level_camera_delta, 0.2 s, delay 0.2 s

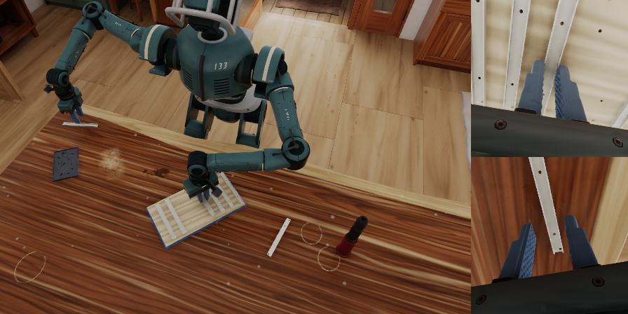R -670 1020 994, 0 100 0, 6 0 100, 32. L -123 1042 612, 0 100 0, -86 0 -52, 13. Base. Camera 1072, -1 80 61, 100 1 0

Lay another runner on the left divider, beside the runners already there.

R496516502500501500500 L500500500500500500494 B500500500
